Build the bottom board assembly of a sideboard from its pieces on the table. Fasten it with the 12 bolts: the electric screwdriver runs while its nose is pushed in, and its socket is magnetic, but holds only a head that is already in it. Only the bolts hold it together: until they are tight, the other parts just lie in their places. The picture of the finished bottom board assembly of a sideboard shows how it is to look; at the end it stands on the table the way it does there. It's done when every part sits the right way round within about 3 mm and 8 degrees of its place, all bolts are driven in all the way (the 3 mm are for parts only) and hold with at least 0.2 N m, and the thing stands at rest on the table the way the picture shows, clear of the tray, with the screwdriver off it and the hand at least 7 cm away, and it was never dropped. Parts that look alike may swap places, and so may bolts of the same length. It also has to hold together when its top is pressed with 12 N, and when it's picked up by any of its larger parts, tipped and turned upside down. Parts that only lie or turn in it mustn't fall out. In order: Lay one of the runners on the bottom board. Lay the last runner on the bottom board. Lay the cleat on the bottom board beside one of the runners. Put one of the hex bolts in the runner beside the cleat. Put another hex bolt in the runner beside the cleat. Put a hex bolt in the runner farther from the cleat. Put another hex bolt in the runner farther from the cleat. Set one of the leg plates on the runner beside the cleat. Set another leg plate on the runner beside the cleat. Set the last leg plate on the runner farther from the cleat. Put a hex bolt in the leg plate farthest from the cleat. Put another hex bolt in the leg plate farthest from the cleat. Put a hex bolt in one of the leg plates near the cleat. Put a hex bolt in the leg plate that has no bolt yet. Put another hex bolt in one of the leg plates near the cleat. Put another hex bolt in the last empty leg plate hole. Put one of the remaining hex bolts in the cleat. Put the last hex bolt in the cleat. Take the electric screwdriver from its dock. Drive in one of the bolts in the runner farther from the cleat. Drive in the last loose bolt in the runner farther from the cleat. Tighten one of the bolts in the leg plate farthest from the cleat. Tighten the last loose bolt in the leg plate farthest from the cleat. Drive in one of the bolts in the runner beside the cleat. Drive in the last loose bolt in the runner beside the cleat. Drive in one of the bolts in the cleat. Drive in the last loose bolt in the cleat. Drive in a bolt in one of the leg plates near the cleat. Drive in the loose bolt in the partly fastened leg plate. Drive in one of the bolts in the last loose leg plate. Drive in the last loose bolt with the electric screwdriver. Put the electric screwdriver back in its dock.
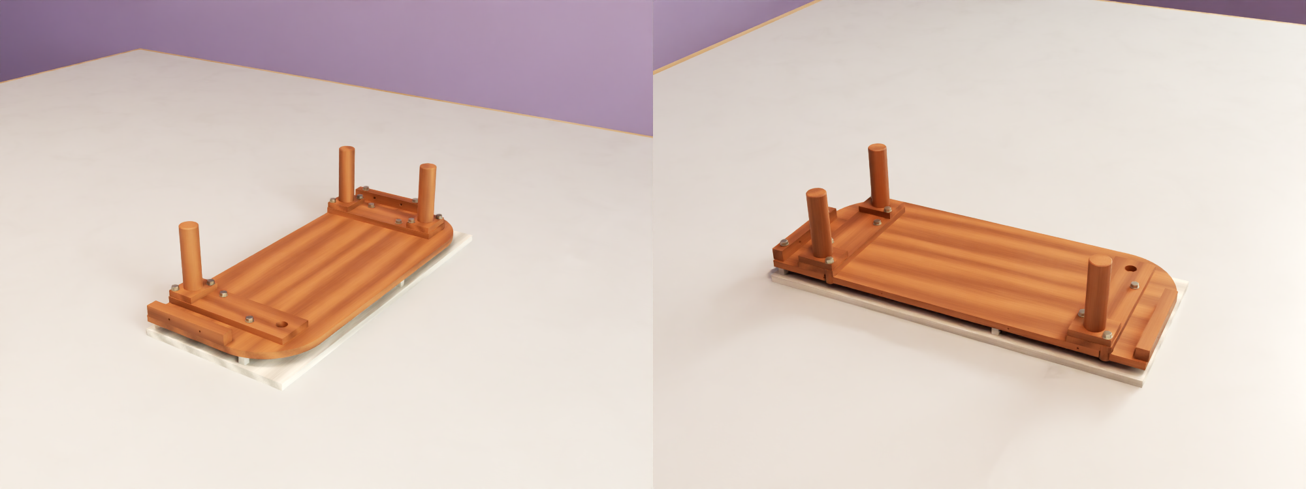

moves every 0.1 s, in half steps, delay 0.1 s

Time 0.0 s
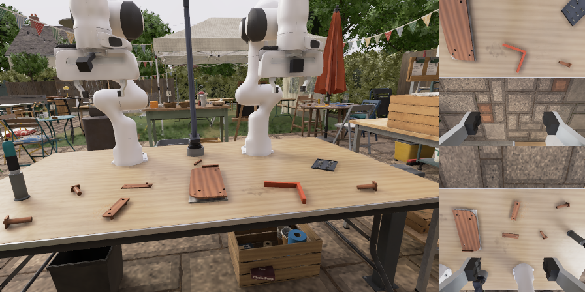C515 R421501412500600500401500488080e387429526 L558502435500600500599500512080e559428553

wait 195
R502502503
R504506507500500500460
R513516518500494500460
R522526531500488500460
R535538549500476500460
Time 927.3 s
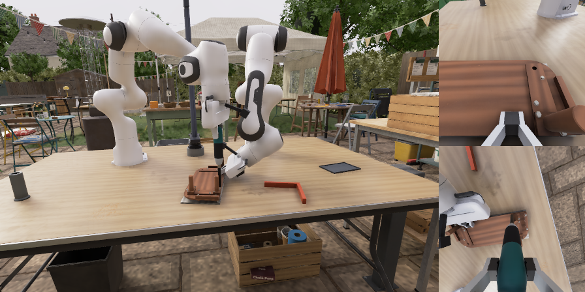C515 R499537435502600500471501404032e414444509 L500584478415552510513500599000e551447514

hold
hold
hold
hold
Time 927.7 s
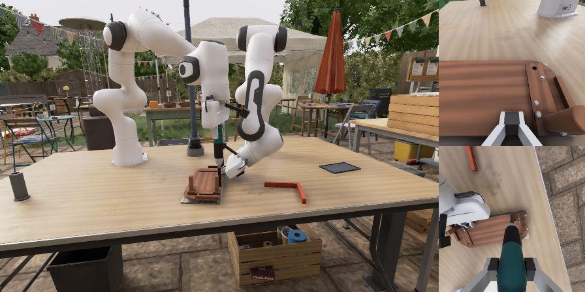C515 R499537435502600500471501404032e414444509 L500584478415552510513500599000e551447514

R501500502
hold
hold
hold
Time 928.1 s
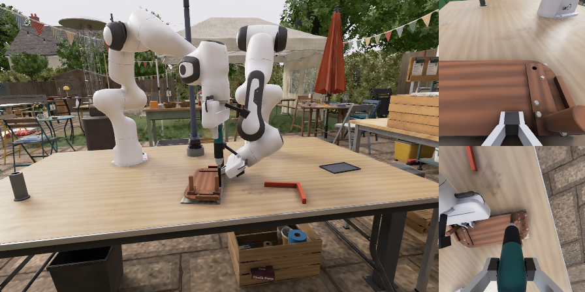C515 R499537436502600500471500404032e414444510 L500584478415552510513500599000e551447514

R499498498
R496498497
hold
R499500498
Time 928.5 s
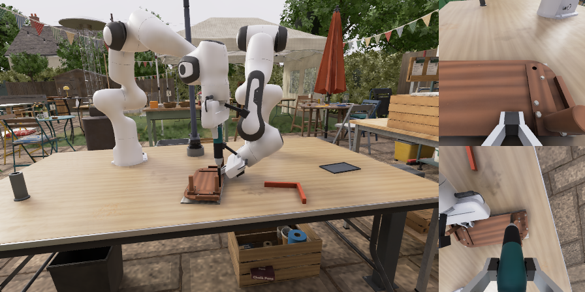C515 R499537435502600500471500404032e414444510 L500584478415552510513500599000e551447514

hold
R502502499
hold
hold
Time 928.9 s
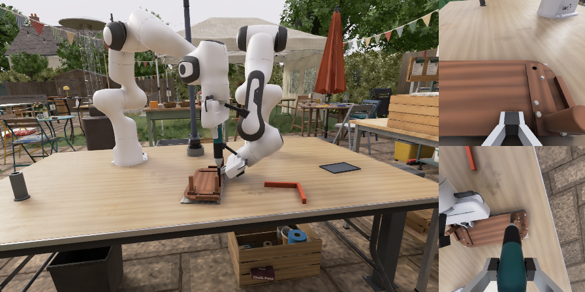C515 R499537435501600500470500404032e414444509 L500584478415552510513500599000e551447514

hold
hold
hold
hold
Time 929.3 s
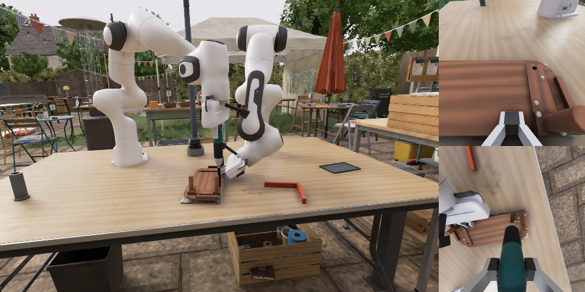C515 R499537435501600500471500404032e414444509 L500584478415552510513500599000e551447514

hold
hold
hold
hold
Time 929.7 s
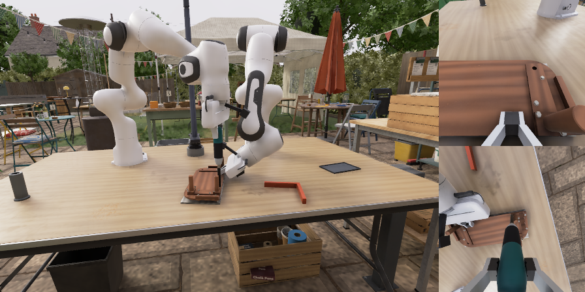C515 R499537435501600500471500404032e414444509 L500584478415552510513500599000e551447514

hold
hold
hold
hold
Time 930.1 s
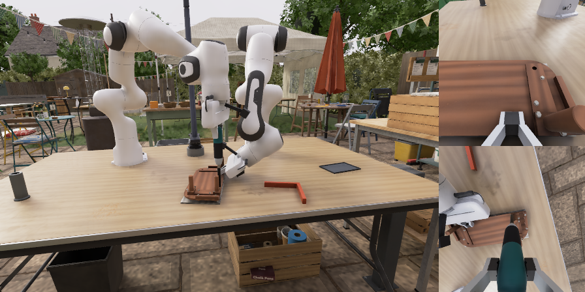C515 R499537435501600500471500404032e414444509 L500584478415552510513500599000e551447514

R501502502
hold
R501500502500498500500
R500498500500496500500
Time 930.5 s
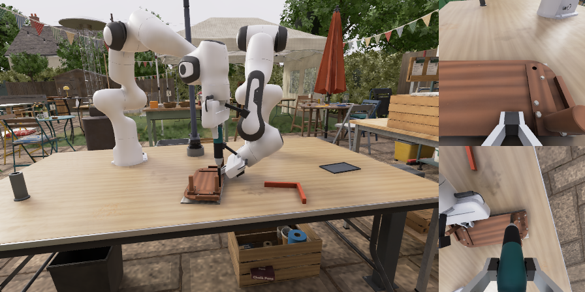C515 R499537435501600500471500404032e414444510 L500584478415552510513500599000e551447514

R500498500500484500500
R500498500500472500500e502500503
R502498499500466500500
R502496499499464498500
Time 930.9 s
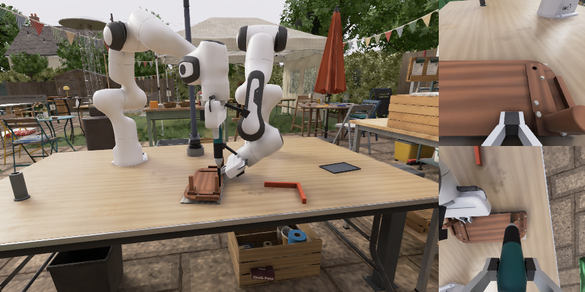C515 R499537436501600500485501401032e414444510 L500584478415552510513500599000e551447514

R499496498500464500500
R499498498500464500500
R501498502500464500500
R500498500500464500500
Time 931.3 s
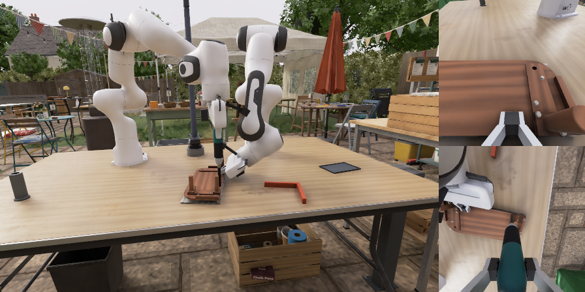C515 R499536435501600501512500401032e414444509 L500584478415552510513500599000e551447514

R499498498500464500500
R500500500500466500500
R500500500500478500500
R499502498500490500500
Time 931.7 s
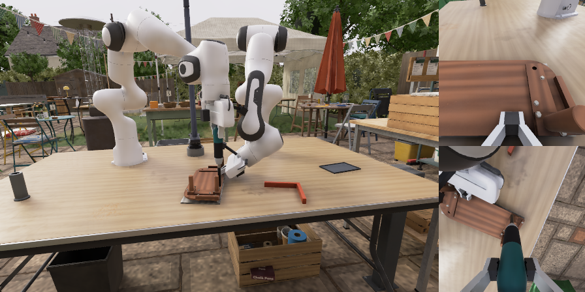C515 R499536435501600501536500407032e413444508 L500584478415552510513500599000e551447514

hold
R500500500500498500500
R500502500
hold
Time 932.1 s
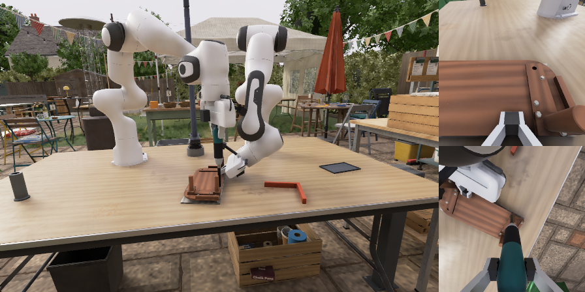C515 R499537435501600501539500408032e413444508 L500584478415552510513500599000e551447514

hold
hold
hold
hold
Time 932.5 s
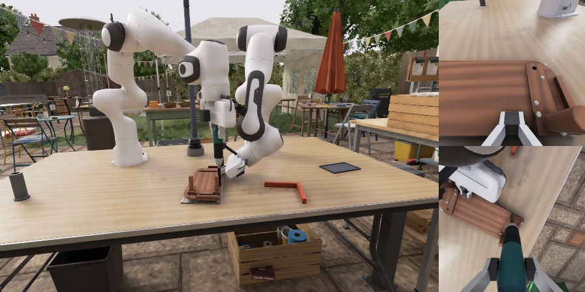C515 R499537435501600501539500408032e413444508 L500584478415552510513500599000e551447514

hold
hold
hold
hold
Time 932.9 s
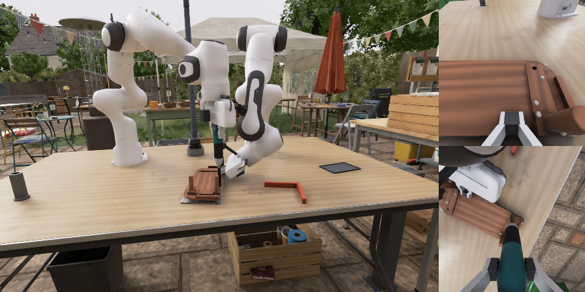C515 R499537435501600501539500408032e413444508 L500584478415552510513500599000e551447514

hold
hold
hold
hold
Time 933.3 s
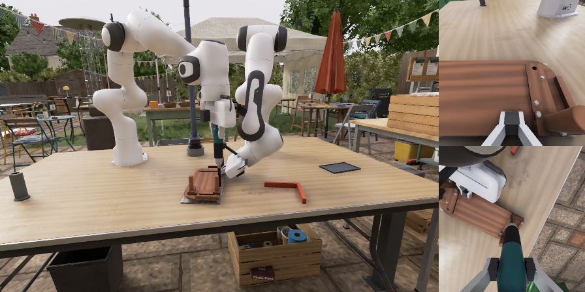C515 R499537435501600501539501408032e413444508 L500584478415552510513500599000e551447514

hold
R500500500
hold
R502496499
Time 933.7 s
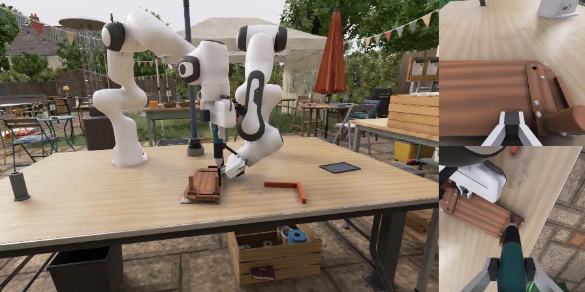C515 R499537435501600501539501408032e413444508 L500584478415552510513500599000e551447514

R503492501
R504482503500502500500
R505470504500506500500
R502458503500514500500
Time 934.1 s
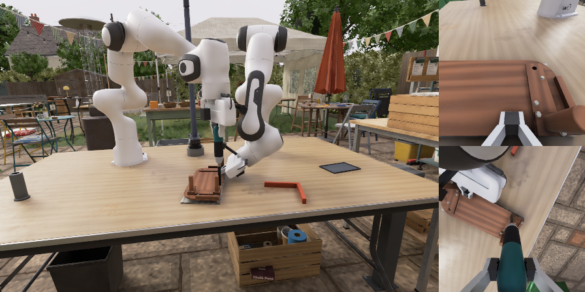C515 R500535435501600501538501407032e413444508 L500584478415552510513500599000e551447514

R501452502500522500500
R499450498500530500500
R500456500500534500500
R500468500498532501500
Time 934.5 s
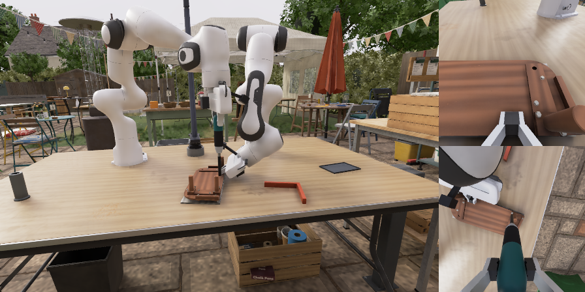C515 R500526436501600501521501402032e412442511 L500584478415552510513500599000e551447514

R503480501500524500500
R503494501500514500500
R503500501
hold
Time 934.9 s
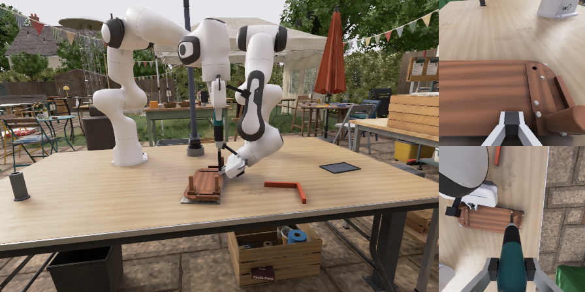C515 R500522436501600500505500400032e412441512 L500584478415552510513500599000e551447514

R500502500
hold
hold
R500498500
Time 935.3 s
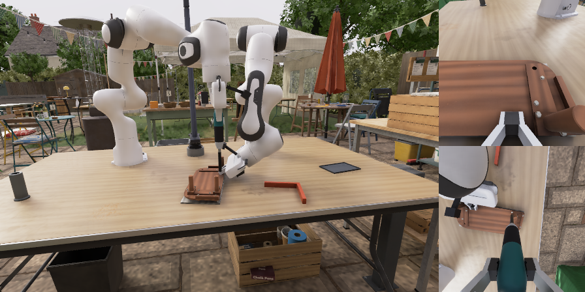C515 R500523436501600500506500400032e412441512 L500584478415552510513500599000e551447514

hold
hold
hold
hold
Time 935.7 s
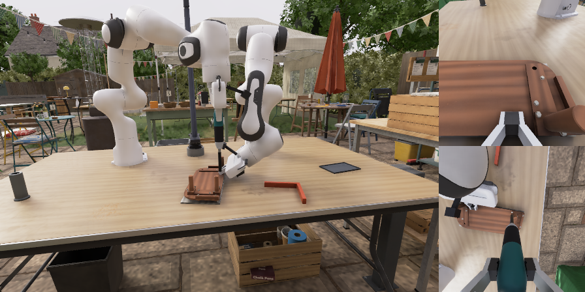C515 R500523436501600500506500400032e412441512 L500584478415552510513500599000e551447514

hold
hold
hold
hold
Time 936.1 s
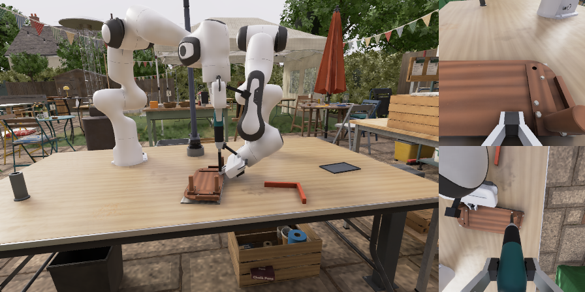C515 R500523436501600500506500400032e412441512 L500584478415552510513500599000e551447514

hold
R500502500
R500508500
R500512500
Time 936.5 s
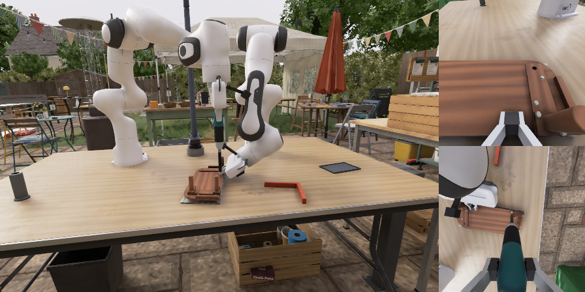C515 R500523436501600500506500400032e412441512 L500584478415552510513500599000e551447514

R500512500
R500510500
R500510500
R500510500
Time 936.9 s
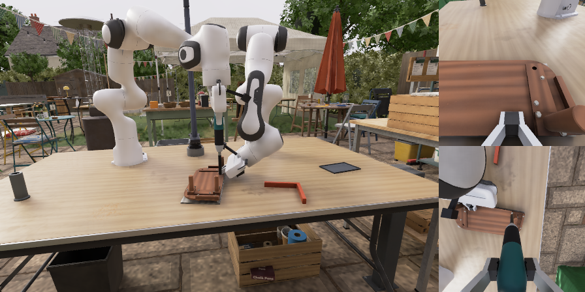C515 R500526436501600500506500400032e412442512 L500584478415552510513500599000e551447514

R498510501
R498510501
R498510501
R500510500
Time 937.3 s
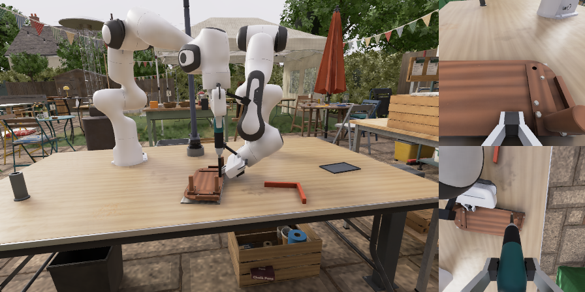C515 R500528436501600500506500400032e412442511 L500584478415552510513500599000e551447514

R500510500
R500510500
R500510500
R500510500
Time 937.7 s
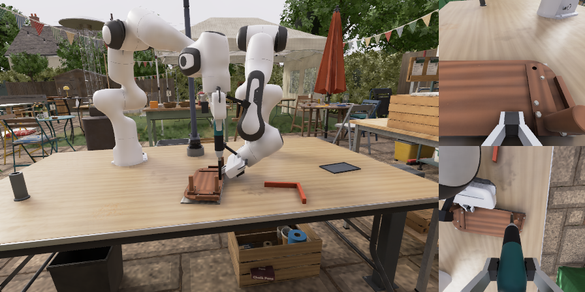C515 R500531436501600500506500400032e413442511 L500584478415552510513500599000e551447514

R500512500
R500512500
R497512499
R497510499
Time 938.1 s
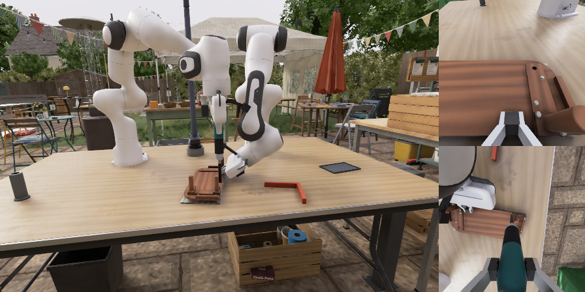C515 R500533436501600500506500400032e413443510 L500584478415552510513500599000e551447514

R497510499
R498508501
R498504501
R500502500
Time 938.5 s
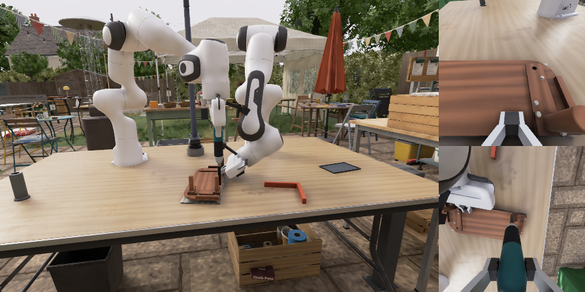C515 R499536436501600500506500400032e413443510 L500584478415552510513500599000e551447514

hold
R500502500
hold
R497500499
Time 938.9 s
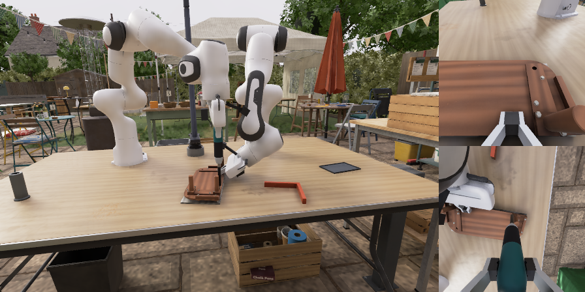C515 R499536436501600500506500400032e413443510 L500584478415552510513500599000e551447514

hold
R498498497
R503500496
hold
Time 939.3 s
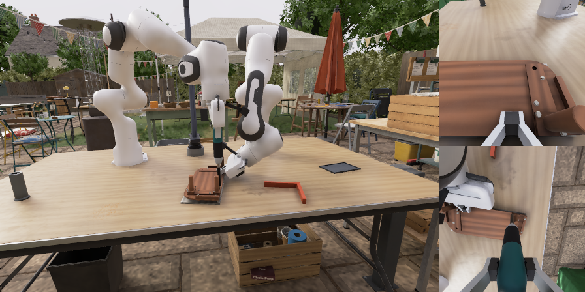C515 R499536436501600500506500400032e413443510 L500584478415552510513500599000e551447514

R503500501
hold
R499500503
hold
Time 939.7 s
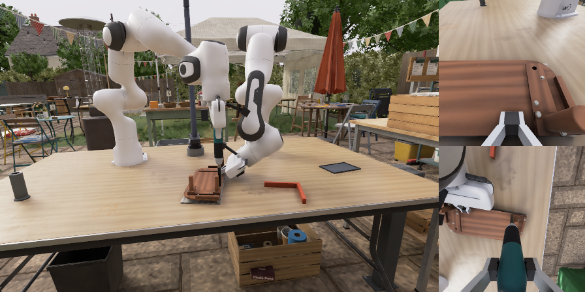C515 R499537436501600500506500400032e414444509 L500584478415552510513500599000e551447514

R499500498
hold
R500498496
R500498496
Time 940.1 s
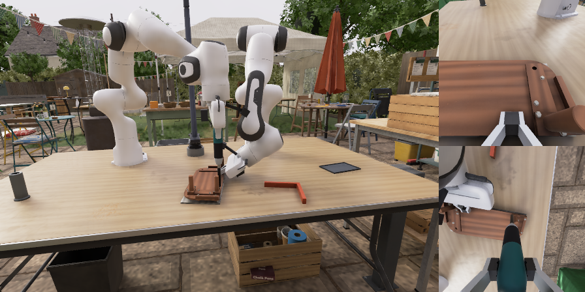C515 R499537436501600500506500400032e414444509 L500584478415552510513500599000e551447514

R500498496
R500500496
hold
R500502500
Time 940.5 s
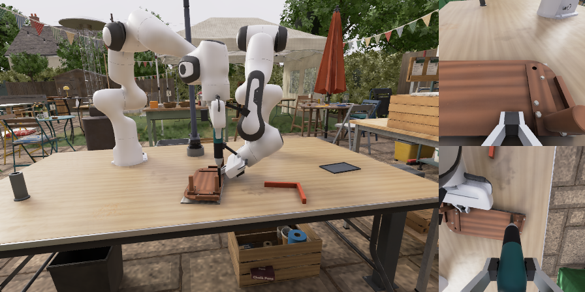C515 R499537435501600500506500400032e414444509 L500584478415552510513500599000e551447514

hold
hold
hold
R500502500
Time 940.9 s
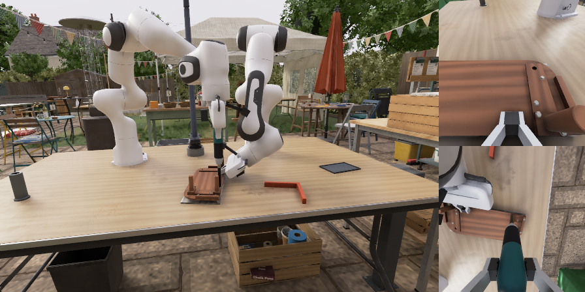C515 R499537435502600500506500400032e414444509 L500584478415552510513500599000e551447514

hold
hold
R500502500
hold
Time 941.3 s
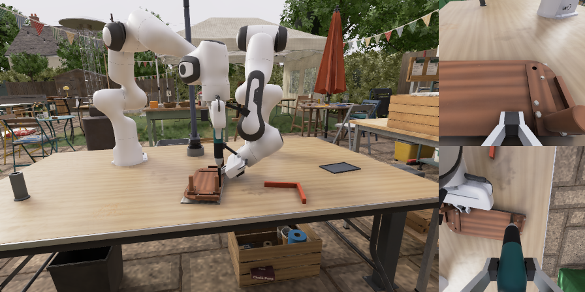C515 R499537435502600501506501400032e414444509 L500584478415552510513500599000e551447514

hold
hold
hold
hold
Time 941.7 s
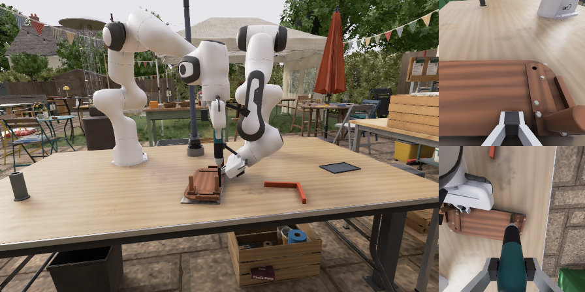C515 R499537435501600501506501400032e414444509 L500584478415552510513500599000e551447514

hold
R500500500
R501500502
hold
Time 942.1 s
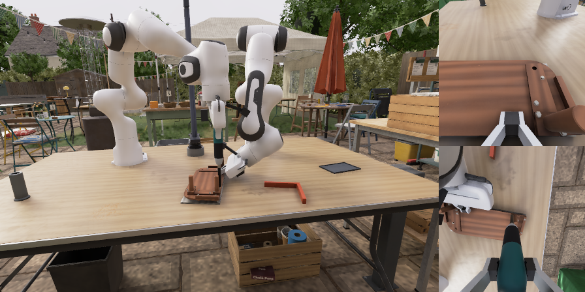C515 R499537435501600501506501400032e414444509 L500584478415552510513500599000e551447514

R500498500
R498498497
R498498497
R499498498
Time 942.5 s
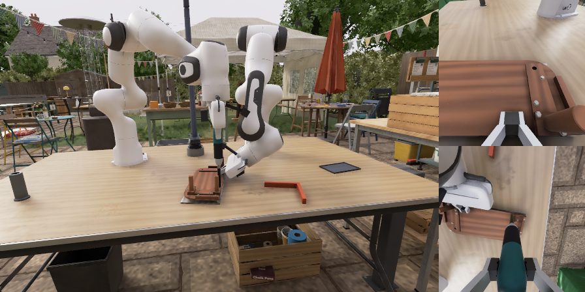C515 R499537435501600500506500400032e414444509 L500584478415552510513500599000e551447514

hold
R500500500
hold
hold
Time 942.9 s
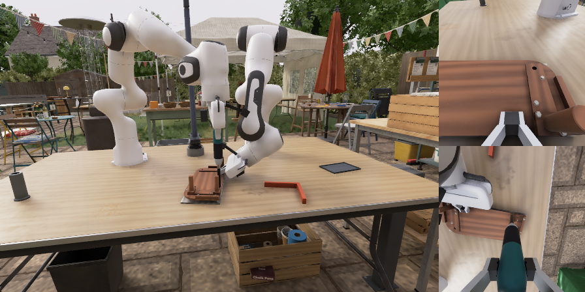C515 R499537435501600500506500400032e414444509 L500584478415552510513500599000e551447514

hold
hold
hold
hold
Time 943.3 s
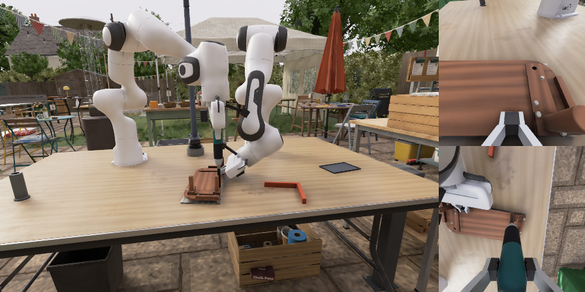C515 R499537435501600500506500400032e414444509 L500584478415552510513500599000e551447514

hold
hold
hold
hold
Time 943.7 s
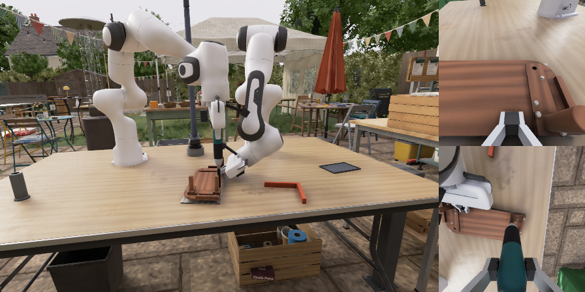C515 R499537435501600500506500400032e414444509 L500584478415552510513500599000e551447514

hold
R500500500
hold
R500504500
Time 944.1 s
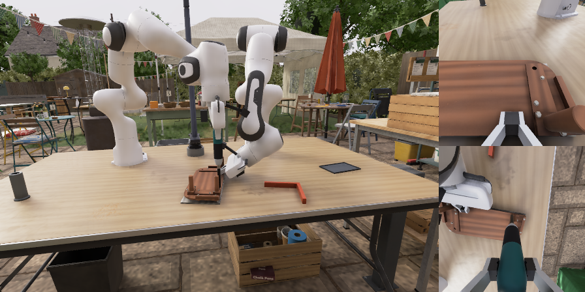C515 R499537435501600500506500400032e414444509 L500584478415552510513500599000e551447514

R500506500
R500508500
R500510500
hold
